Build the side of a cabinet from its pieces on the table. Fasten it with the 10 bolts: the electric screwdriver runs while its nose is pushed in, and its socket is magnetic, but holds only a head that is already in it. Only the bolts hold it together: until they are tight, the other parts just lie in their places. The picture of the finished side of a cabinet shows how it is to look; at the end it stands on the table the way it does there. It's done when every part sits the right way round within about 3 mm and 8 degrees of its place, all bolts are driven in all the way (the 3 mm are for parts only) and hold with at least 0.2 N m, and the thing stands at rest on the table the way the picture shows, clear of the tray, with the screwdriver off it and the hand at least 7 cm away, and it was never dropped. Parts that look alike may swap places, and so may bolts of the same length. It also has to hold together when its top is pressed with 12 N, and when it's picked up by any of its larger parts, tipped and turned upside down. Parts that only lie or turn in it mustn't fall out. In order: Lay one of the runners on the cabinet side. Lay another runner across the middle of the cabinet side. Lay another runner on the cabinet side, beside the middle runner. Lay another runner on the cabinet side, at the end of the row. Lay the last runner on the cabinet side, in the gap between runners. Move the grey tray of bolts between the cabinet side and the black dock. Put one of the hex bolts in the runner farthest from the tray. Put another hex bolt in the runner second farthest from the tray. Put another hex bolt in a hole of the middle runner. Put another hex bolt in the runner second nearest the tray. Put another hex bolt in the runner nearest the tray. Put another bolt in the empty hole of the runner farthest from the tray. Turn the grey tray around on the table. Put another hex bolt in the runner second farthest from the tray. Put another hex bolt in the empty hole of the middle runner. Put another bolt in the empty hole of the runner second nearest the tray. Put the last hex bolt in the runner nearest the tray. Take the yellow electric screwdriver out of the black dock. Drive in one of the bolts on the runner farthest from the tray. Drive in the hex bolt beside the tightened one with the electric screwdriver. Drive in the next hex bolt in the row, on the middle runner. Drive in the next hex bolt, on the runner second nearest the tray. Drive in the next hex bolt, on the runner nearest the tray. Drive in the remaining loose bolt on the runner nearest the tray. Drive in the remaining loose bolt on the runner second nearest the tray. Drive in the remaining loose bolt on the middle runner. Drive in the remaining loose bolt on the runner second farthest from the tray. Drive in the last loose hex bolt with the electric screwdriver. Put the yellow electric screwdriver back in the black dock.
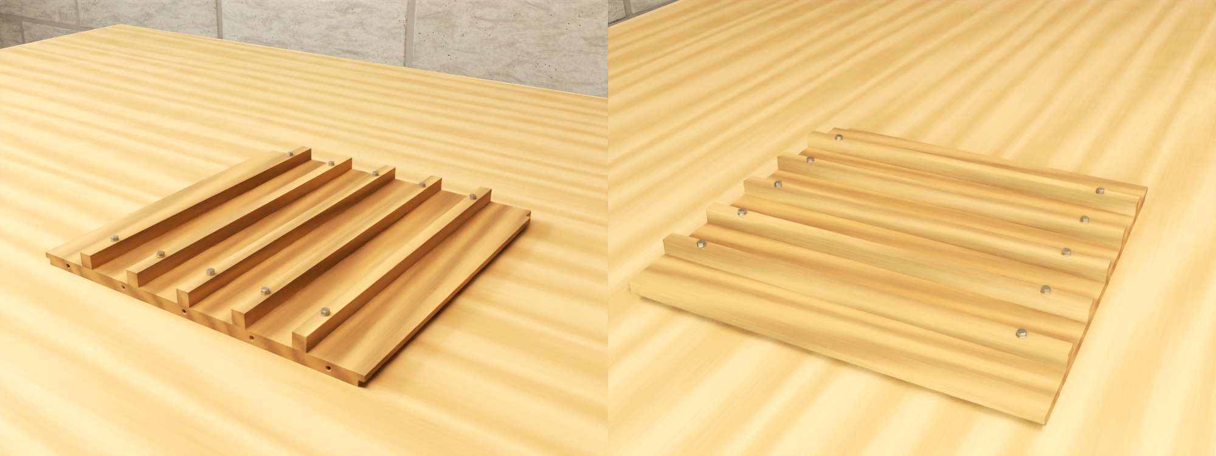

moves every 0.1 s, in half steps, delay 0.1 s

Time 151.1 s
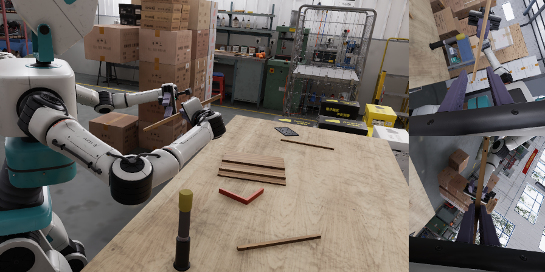C520 R488581533465515593455411498010e469582409 L471588561501504400483402496040e398599613

R486520515503502530500e498510501 L501502441e496514493
R489516514503502523500 L499500451
R493514511500502518500 L500502465
R496508507 L501502480
R498502501500500502500
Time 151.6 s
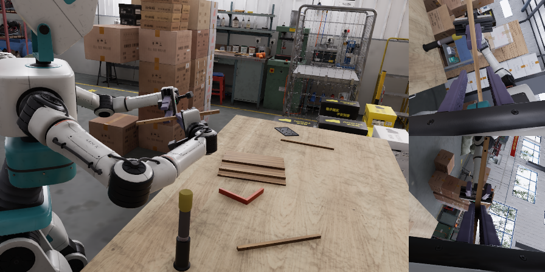C520 R485586537465504594480402497010e469584409 L472589547500503400482402497040e399602610

R498500500500500500500
R500500500
hold
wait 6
L500500498
L501500494
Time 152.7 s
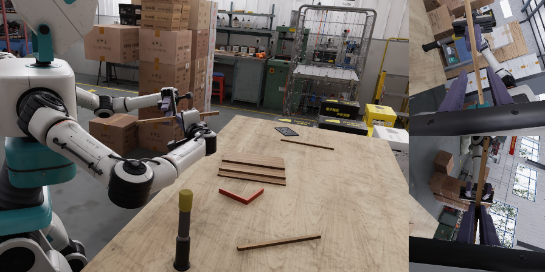C520 R485586537465504594481402497010e469584410 L472589546500503400482402497040e398602610

L501502488
L498502481
L498500475
L500500473
L501500476
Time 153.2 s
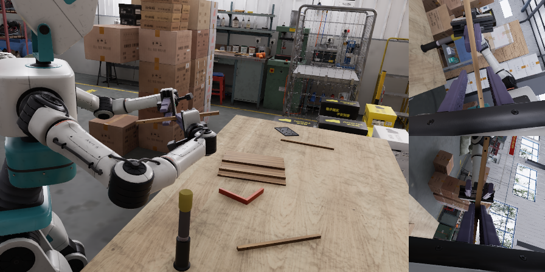C520 R485586537465504594481402497010e469584410 L472589541500503400482402497040e399604609

L501500480
L501500486
L499500494
hold
L500500500
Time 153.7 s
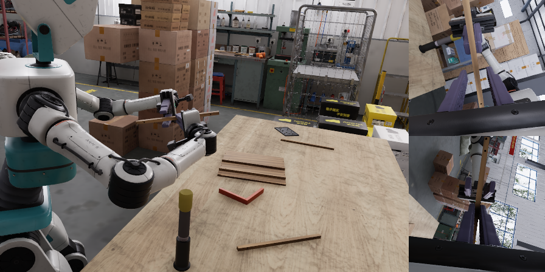C520 R485586537465504594481402497010e469584410 L472589537500503400482402497040e399605607

L500500500500500498460
hold
L500498500500500500500
hold
L500500500
hold
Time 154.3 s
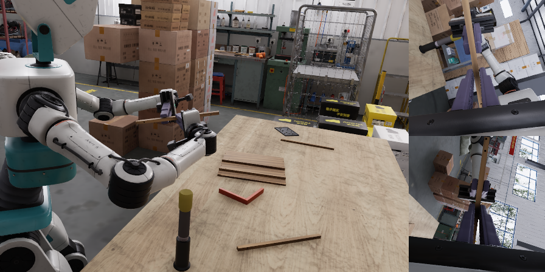C520 R485586537465504594481402497010e469584410 L472589537500503400481402497013e399605607

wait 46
R500500500500500500526
hold
hold
hold
hold
hold
